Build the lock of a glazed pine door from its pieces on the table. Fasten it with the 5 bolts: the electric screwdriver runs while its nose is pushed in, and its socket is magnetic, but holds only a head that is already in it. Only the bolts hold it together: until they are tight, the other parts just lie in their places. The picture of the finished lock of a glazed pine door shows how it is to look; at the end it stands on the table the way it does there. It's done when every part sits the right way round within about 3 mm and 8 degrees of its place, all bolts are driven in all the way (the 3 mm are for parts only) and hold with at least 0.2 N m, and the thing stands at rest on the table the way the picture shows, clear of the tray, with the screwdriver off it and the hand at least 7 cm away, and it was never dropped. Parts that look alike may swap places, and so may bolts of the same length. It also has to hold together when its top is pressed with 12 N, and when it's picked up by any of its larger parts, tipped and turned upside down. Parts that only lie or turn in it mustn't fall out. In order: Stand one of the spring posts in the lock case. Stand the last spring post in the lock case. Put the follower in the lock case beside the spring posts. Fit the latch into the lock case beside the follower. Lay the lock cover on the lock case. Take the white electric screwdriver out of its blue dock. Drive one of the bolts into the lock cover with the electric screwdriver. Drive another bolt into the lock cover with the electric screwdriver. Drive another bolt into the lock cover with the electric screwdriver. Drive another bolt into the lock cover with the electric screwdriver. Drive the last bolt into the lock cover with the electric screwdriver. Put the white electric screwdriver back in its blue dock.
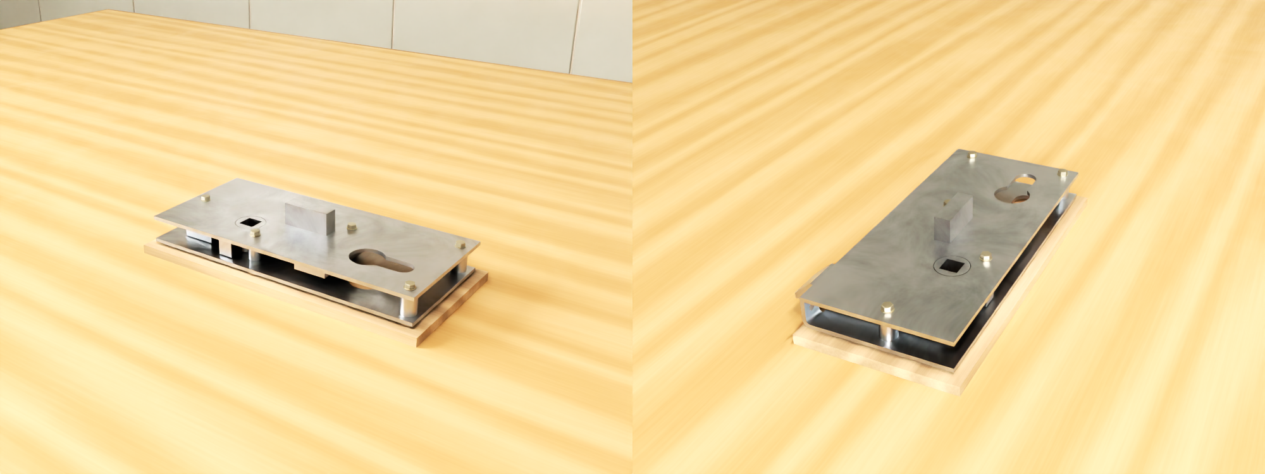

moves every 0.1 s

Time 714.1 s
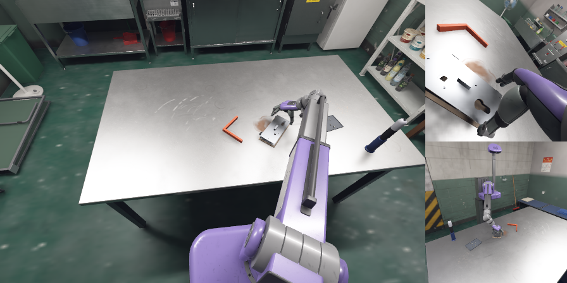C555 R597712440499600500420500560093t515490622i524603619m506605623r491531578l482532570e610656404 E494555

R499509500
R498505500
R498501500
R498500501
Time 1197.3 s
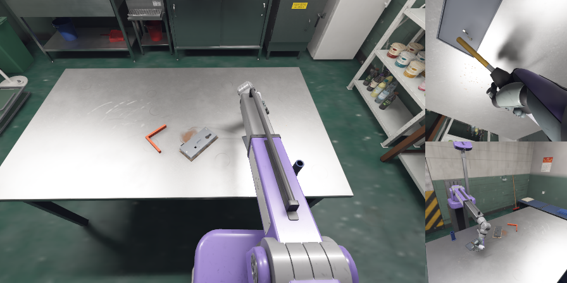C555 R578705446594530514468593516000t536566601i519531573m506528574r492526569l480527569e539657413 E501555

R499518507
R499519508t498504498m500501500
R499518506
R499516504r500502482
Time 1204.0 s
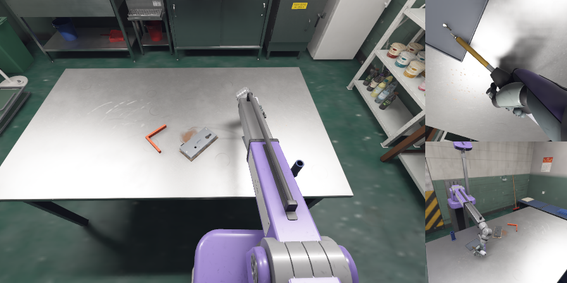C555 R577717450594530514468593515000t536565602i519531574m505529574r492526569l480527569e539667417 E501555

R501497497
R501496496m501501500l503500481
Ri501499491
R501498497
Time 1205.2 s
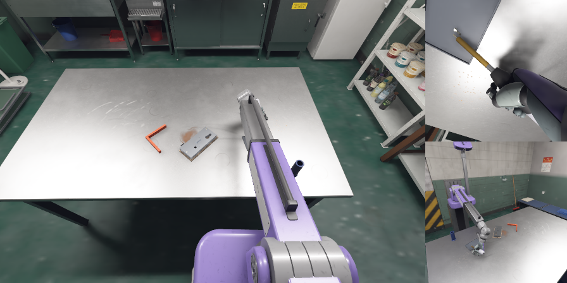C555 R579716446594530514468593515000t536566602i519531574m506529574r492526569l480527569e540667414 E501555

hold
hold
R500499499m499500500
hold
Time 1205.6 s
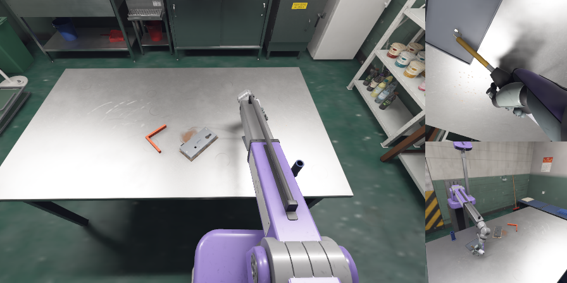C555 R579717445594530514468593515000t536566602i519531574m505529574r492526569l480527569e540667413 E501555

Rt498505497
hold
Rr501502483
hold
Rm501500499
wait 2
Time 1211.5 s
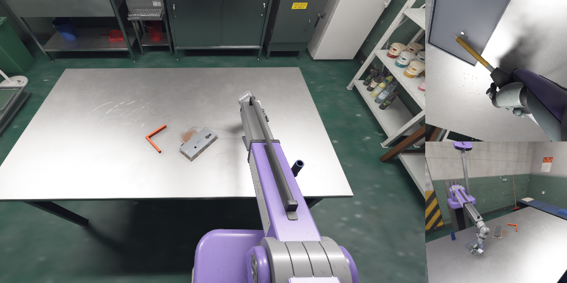C555 R580716442594530514468594515000t536565602i519531573m506529574r492526569l480527569e541667411 E501555

R504499489
R504499489m500499499
R503499490r500502482
R503499492
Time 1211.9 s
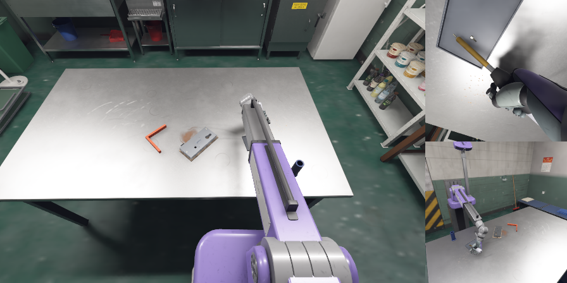C555 R581716439594530514468594515000t536565602i519531573m506529574r492526569l480527569e542667407 E501555

R502498494
R502498496t497505497
hold
Rr499502483
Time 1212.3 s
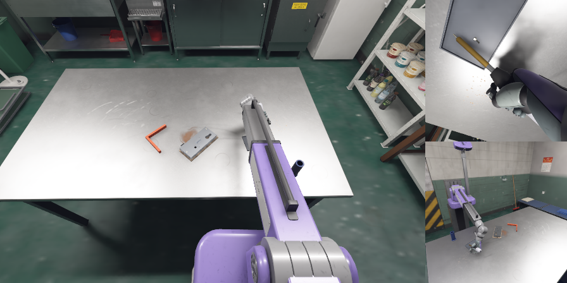C555 R582716438594530514468594515000t536565602i519531573m506529574r492526569l480527569e542667406 E501555

hold
Rt498505497m499500500
hold
hold
Rl503500481
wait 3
Rm501500499r500502482
hold
hold
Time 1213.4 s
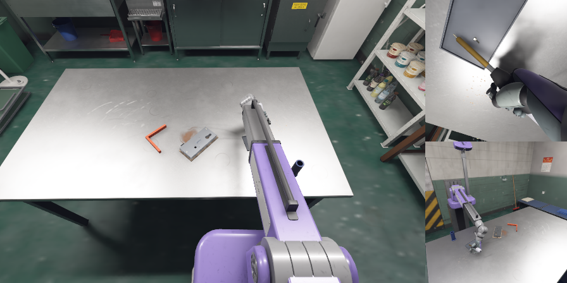C555 R582716438594530514468594515000t536565602i519531573m506529574r491526569l480527569e542667406 E501555

hold
hold
Rm500501500
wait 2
Rr501502483
Rt499505497
Rm500500499
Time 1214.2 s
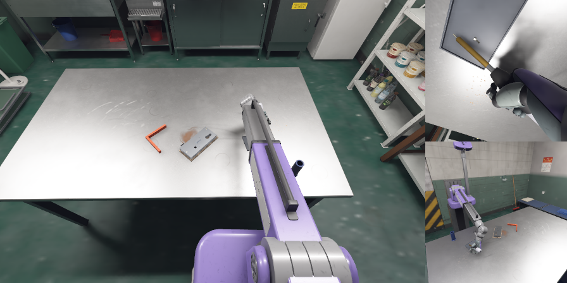C555 R582716438594530514468594515000t536565602i519531573m506529574r492526569l480527569e542667406 E501555

hold
Rm500499499
Rr500502482
hold
Rt498506497
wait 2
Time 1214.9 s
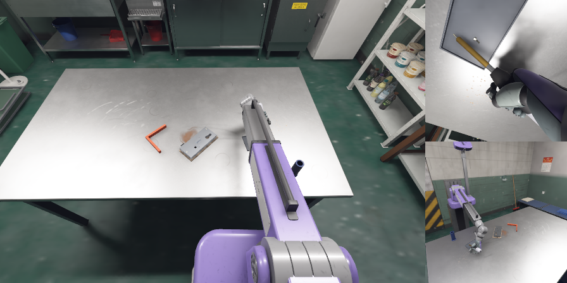C555 R582716438594530514468594515000t537565602i519531573m506529574r492526569l480527569e542667406 E501555

hold
Ri501499492r499502483
hold
hold
hold
Rm499500500
hold
hold
hold
Rt497506496
Rm501500500r500502482
Rl502500481
hold
Rm500500499
hold
Rt498505497l503500481
hold
hold
hold
hold
Ri501499491
hold
Rr501502483
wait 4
Rr500502482
R500498499
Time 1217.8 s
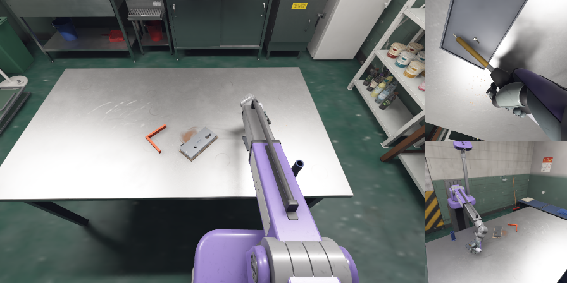C555 R582716438594530514468594515000t536566601i519531574m506529574r492526569l480527569e542667406 E501555

hold
R501497499501501501500t498505498
R504496499501503501500
R507496499501506501500
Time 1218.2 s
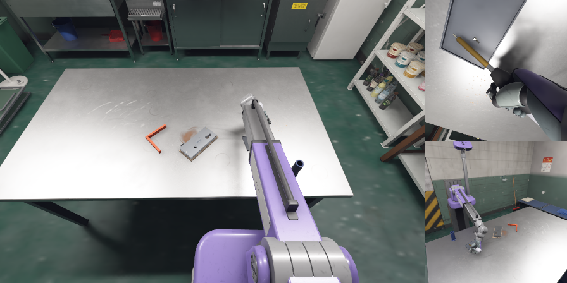C555 R582716438595530513468593516000t536565602i519531574m506529574r492526569l480527569e543666406 E501555

R510497499501508500500r499502483
R508498498500507500500
R506499497i500499491
R502499496500502501500
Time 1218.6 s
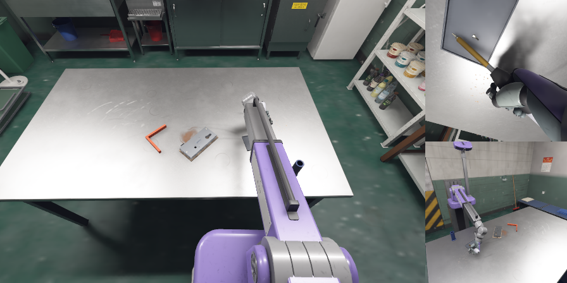C555 R585716437595529505470594519000t536565603i519531574m506529574r491526569l480527569e544666408 E501555

R501500496t498505496
R500500495
R500501494
R500500493
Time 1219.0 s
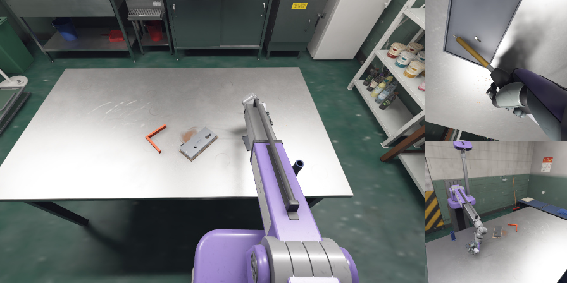C555 R585716435595530504470594519000t536566601i519532573m505529574r491526569l480527569e545667407 E501555

R501500494i501499491
R501499495r500502482
R501499496
hold
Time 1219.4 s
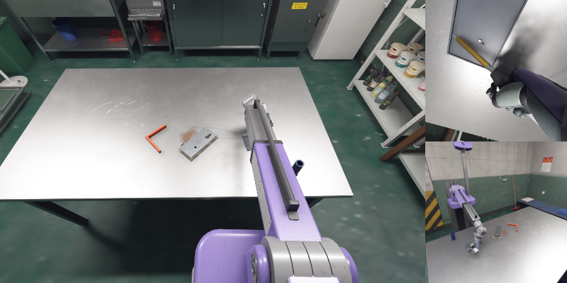C555 R585716434595530504470594518000t536565601i519531573m505529574r491526569l480527569e545667406 E501555

Rt498505498
Rm500499499
R500498498
hold
hold
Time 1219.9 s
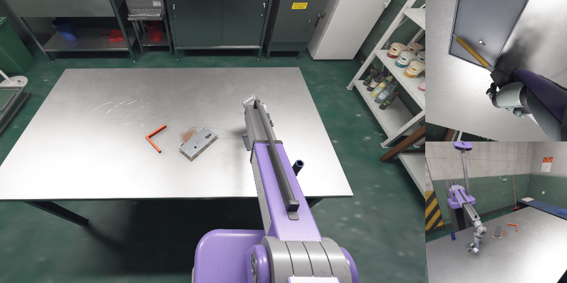C555 R585716433595530504470594518000t536565602i519531574m505528574r491526569l480527569e545667405 E501555

R501498499r501502483
R501497499
R501496499l503500480
R501495500
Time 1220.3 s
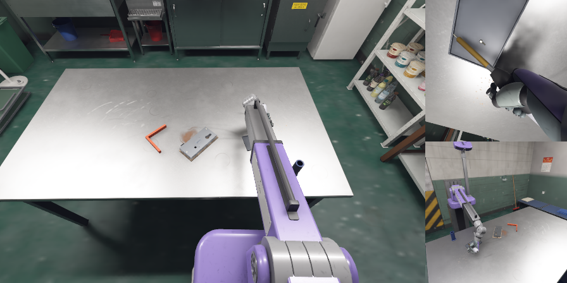C555 R585716433595530504470593519000t536565602i519531574m505528574r492526569l480527569e545667405 E501555

R500495503
R500495504m500501500
R500496504r500502482
R500497503
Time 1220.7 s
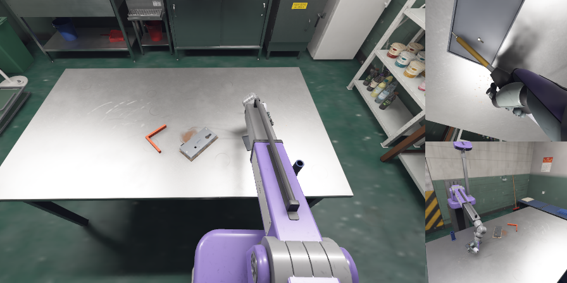C555 R585715435595530504470593519000t536565602i519532574m505529574r492526569l480527569e545666406 E501555

hold
hold
hold
Rt498505496r499502483
Rl503500481
hold
Ri502499491
hold
hold
Rt498504498m501499499
Ri501499491
hold
Rr500502482
Rm499500500
hold
hold
Ri500499491
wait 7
Rr501502483
Rm500501499
hold
hold
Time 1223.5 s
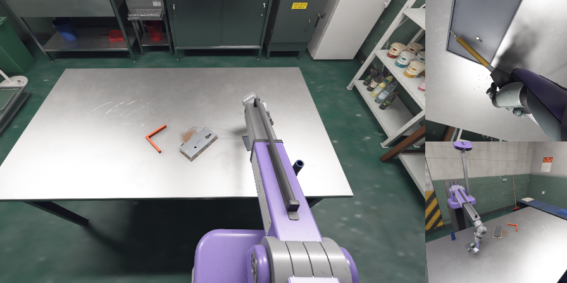C555 R585715435595530504470593519000t536566601i519531574m506529574r492526569l480527569e545666407 E501555

hold
Rr500502483
Ri501499491m501500500
hold
hold
hold
Rm500499499
Rr499502482
hold
hold
Rm499500500
Rl502500481
hold
hold
hold
Rl503500481
Rr500502483
hold
Ri501498491m501500499
hold
hold
hold
hold
hold
hold
hold
Rr501502483
Rm499500500
hold
Rl503500481
Ri501499491
hold
Rr500502482
hold
hold
Rm501500499
Rr499502483
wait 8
Rr500502483
Rm499500499
hold
hold
Rt497505498
hold
hold
hold
Rm501500500
hold
Rt498505497
Rr501502482
hold
hold
Ri500499491
hold
hold
Rr500502482
hold
Ri501499491
Rm499500499
hold
Rr499502483
hold
hold
hold
hold
Rm501500500
Rt499505497
hold
Rr500502482
hold
hold
hold
hold
hold
hold
Rt498505497
hold
Ri501499491
Rm499500499r501502483
hold
hold
hold
hold
hold
Rm501500500r500502482
hold
hold
Rt497505497
Rr499502483
hold
hold
Rl502500481
hold
hold
hold
hold
Rl503500481
Rr500502482
Rm499499499
hold
hold
hold
Rt498505498
Rr501502483
Rm501500499
Rt498505497
hold
R501498499500501501500m500501500l503500481
R503497498500503501500
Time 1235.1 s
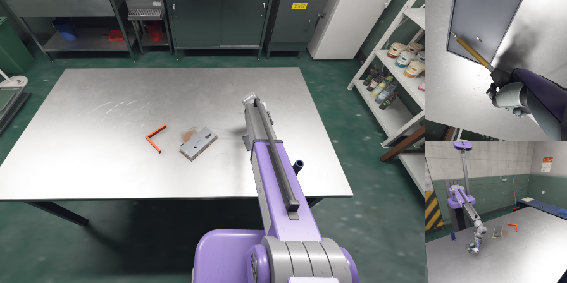C555 R585715435595530504470593519000t536565602i519531574m506529574r492526569l480527569e545666407 E501555

R506497497500505500500r500502482
R508498496500506500500
R509499496500506500500
R508500496500506500500
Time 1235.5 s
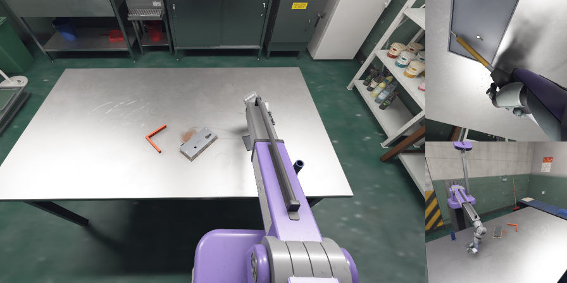C555 R588714434596529497472594521000t536565602i519531574m506529574r492526569l480527569e547666408 E501555

R506502497500505500500r499502483
R503503497
R501503498
R500502499t498505496
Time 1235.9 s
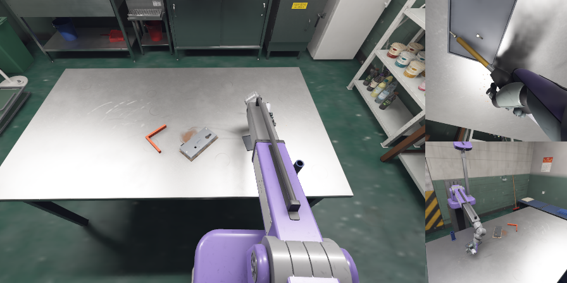C555 R589716433596528493474594522000t536565602i519531574m506529574r491526569l480527569e548667409 E501555

R500501499
hold
R500500499501500501500m500499499
hold
Rr500502482
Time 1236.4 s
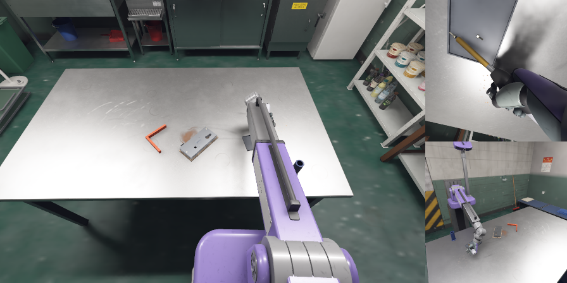C555 R589717433595529493473594521000t536565601i519531574m506528574r491526569l480527569e548667410 E501555

Rt499505498
hold
hold
hold
hold
hold
Rm500501500
hold
Rr501502483
hold
Rt498506496
hold
hold
Rr500502482
hold
Rm500499499
hold
hold
Rt497506497
Rr499502482
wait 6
Rm500501500
hold
Rr500502483
hold
hold
hold
hold
Rm500499499
hold
Rt498507496l502500481
Rr501502482
hold
hold
Rl503500481
hold
Rr500502482
Rt498506496
hold
hold
hold
hold
Rm500501500
Rr499502482
hold
hold
hold
hold
Rm500499500
hold
hold
Rr500502482
hold
hold
R500498498
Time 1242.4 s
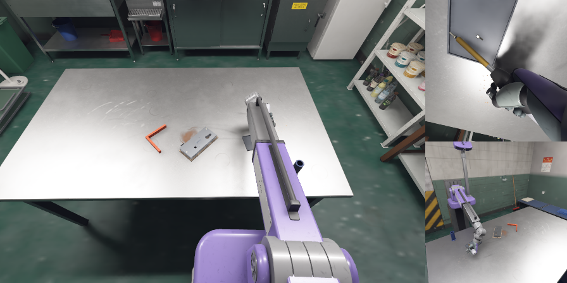C555 R589717433595529493473594521000t536565602i519531574m505529574r492526569l480527569e548667410 E501555

R499498497
R499498496
R499499496
R500499496
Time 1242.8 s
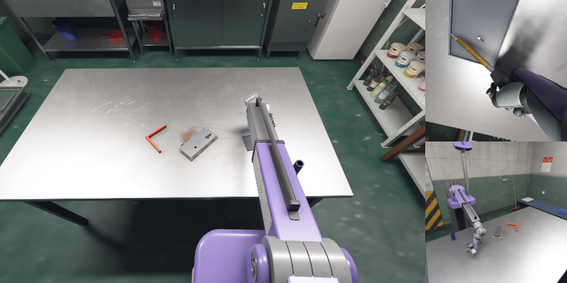C555 R588716432595529493473594521000t536566602i519531574m505529574r492526569l480527569e547667409 E501555

R500499497
hold
R500498498
Rr501502483
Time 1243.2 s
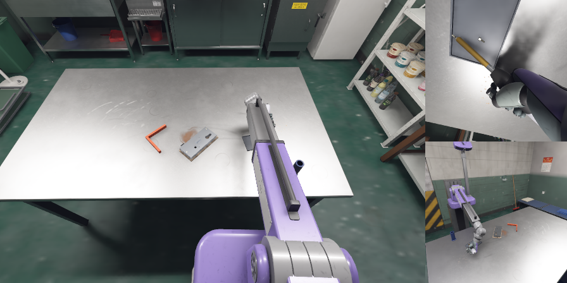C555 R588716432595529493473594521000t536566602i519531574m505529574r492526569l480527569e547667408 E501555

hold
hold
hold
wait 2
Rr500502482
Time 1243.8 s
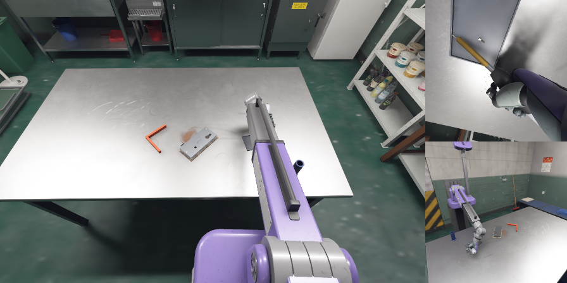C555 R588716432595529493473594522000t536566602i519531574m505529574r492526569l480527569e547667408 E501555

hold
hold
hold
Rt498505497
hold
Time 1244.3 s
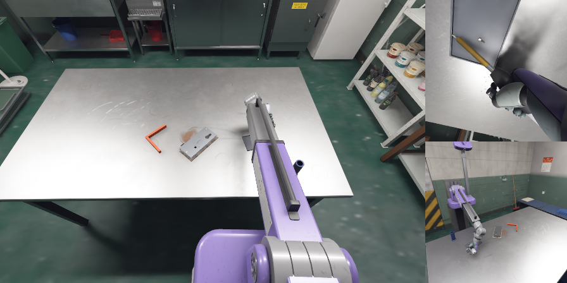C555 R588716432595529493473594522000t536566602i519531574m505529574r492526569l480527569e547667408 E501555

hold
Rr499502482
hold
hold
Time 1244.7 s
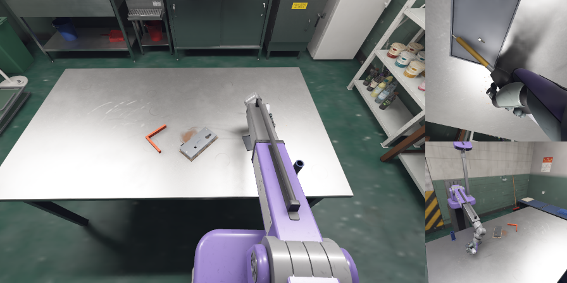C555 R588716432595529493473594522000t536565602i519531574m505529574r491526569l480527569e547667408 E501555

hold
hold
hold
Ri500499491
Rr500502483
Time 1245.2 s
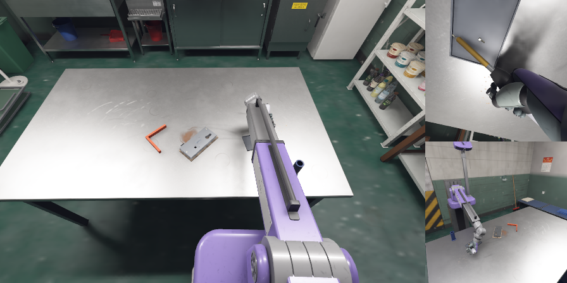C555 R588716432595529493473594522000t536565602i519531574m505529574r491526569l480527569e547667408 E501555

hold
hold
hold
hold
